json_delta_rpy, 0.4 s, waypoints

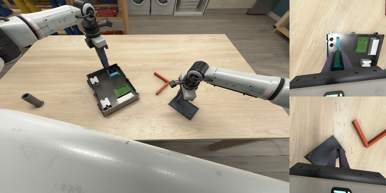R 514 -92 19, 15 5 -99, 95 28 15, 11. L 575 368 134, 0 0 -100, -57 -82 1, 29. Base. Camera 137 17 567, 53 13 -84, 24 -97 0

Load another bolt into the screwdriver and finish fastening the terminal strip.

{"right": {"position": {"x": 1.7, "y": -0.7, "z": -0.9}, "rotation": {"roll": -0.5, "pitch": 2.0, "yaw": 0.0}}, "left": {"position": {"x": 0.0, "y": 0.1, "z": -3.6}, "rotation": {"roll": 0.0, "pitch": -0.5, "yaw": 0.6}, "grip": 0.00}, "base": {"forward": 0.6, "left": 0.0, "turn_left": 0.0}}
